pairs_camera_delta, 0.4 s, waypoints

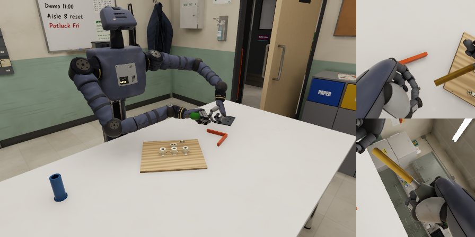R 154 38 1110, 59 76 -28, 73 -65 -22, 0, tips 37 65 102, 19 34 73, 6 33 73, -9 29 69, -21 28 68. L 194 18 1270, -68 73 7, -66 -65 37, 0, tips 18 -40 105, 19 -54 107, 7 -44 66, -10 -41 60, -21 -40 54. Camera 624, 0 -91 -41

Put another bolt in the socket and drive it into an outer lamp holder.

R: position x=-1 y=-1 z=+0 rotation rx=+0.2 ry=-0.1 rz=+0.2 thumb thumb_x=-3 thumb_y=+5 thumb_z=-2 index index_x=+2 index_y=+11 index_z=-18 middle middle_x=+0 middle_y=+8 middle_z=-19 ring ring_x=-1 ring_y=+13 ring_z=-22 little little_x=-2 little_y=+12 little_z=-24 | L: position x=-7 y=+1 z=-12 rotation rx=+0.0 ry=+0.0 rz=-0.1 grip=+1 thumb thumb_x=+0 thumb_y=-2 thumb_z=-1 index index_x=+0 index_y=+1 index_z=+0 middle middle_x=+0 middle_y=+0 middle_z=+0 ring ring_x=+0 ring_y=+0 ring_z=+0 little little_x=+0 little_y=+0 little_z=+1
